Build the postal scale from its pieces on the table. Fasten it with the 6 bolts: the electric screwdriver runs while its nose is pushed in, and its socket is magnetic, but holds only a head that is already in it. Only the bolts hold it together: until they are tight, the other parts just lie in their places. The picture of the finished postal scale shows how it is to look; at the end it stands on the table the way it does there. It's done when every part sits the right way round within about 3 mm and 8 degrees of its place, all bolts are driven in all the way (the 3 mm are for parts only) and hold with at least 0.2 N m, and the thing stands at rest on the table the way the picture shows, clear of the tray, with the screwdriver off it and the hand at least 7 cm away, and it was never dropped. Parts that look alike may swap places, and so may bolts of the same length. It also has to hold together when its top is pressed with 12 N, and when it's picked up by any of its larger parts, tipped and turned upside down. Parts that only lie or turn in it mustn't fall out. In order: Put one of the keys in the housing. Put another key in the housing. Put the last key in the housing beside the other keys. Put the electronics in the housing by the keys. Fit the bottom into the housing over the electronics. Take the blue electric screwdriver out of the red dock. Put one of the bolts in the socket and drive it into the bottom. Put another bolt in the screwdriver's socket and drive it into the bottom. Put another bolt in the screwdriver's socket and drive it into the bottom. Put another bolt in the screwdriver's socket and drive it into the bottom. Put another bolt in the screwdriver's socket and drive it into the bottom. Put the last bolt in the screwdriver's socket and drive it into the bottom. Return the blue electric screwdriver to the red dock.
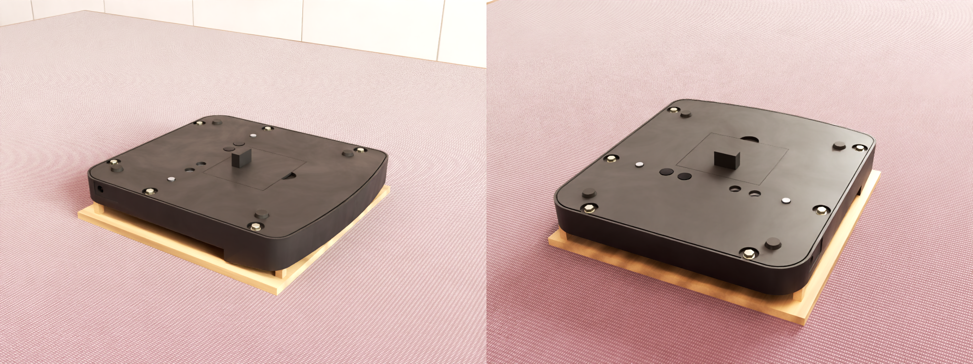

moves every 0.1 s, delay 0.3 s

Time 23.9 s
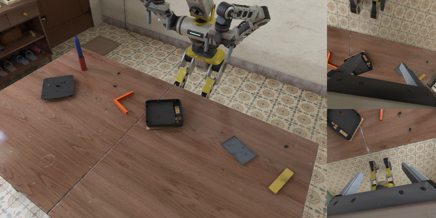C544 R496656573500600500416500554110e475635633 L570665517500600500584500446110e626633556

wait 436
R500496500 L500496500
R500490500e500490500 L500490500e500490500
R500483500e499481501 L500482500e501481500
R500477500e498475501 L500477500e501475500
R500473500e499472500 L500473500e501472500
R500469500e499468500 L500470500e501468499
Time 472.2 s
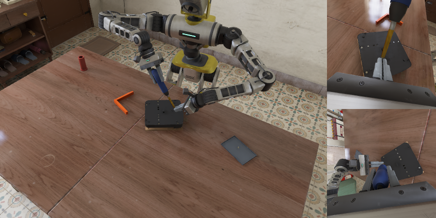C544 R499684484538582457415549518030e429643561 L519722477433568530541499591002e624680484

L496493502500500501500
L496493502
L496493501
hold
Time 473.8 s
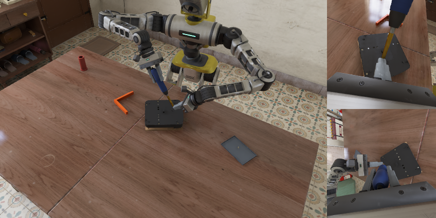C544 R498683484537582457414548518030e429643561 L518720477435570530541499591000e623678483

L501499501
hold
hold
hold
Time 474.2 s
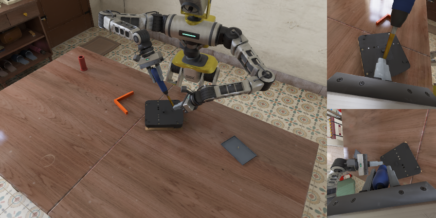C544 R498683484537583458414547518030e429642561 L518720477435570530541499591000e623678483

hold
L501501500500500501500
L503504498501500502500
L506507498501500502500
L506507498
L505505498500500501500
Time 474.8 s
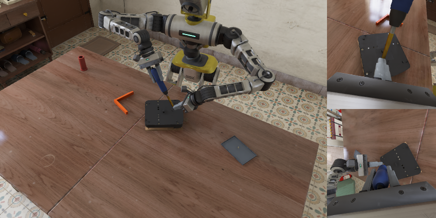C544 R498683484537583457414548518030e429642561 L519720477434569530541499591000e623679483

L504505498
hold
L501501500
hold
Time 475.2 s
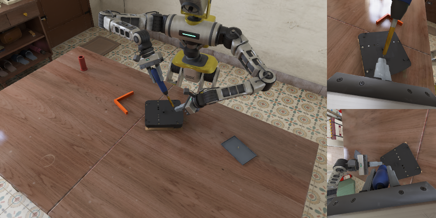C544 R498683484537583457414548518030e429642561 L521723476433568530541499591000e625680484

hold
hold
hold
hold
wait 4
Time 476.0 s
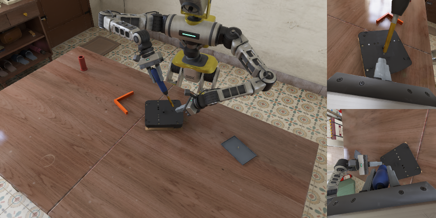C544 R498683484537583457414548518030e429642561 L521723476433568530540499591000e625680485

hold
hold
hold
hold
hold
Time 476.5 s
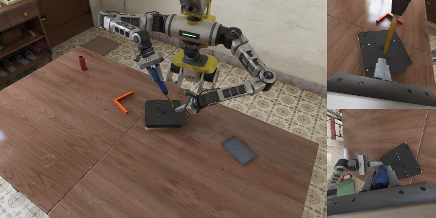C544 R498683484537583457414548518030e429642561 L521723476433568530540499591000e625680485

hold
R500499501 L502501499
R499497501 L508502496
R497495501 L517502491499500498500
R495494500500500501500 L527503484497500494500
R493496497501500504500 L535503478496500490500
R490500491503501507500 L541503474495500487500
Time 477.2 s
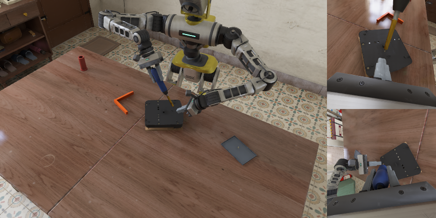C544 R497682485537583457414548518030e429642561 L525724474434569530541500591000e627680485

R487505487505501510500 L544503472494500485500
R485507484505501512500 L546503473494500485500
R485507483505501513500 L546503475494500486500
R484506483506502514500 L545506476493500486500
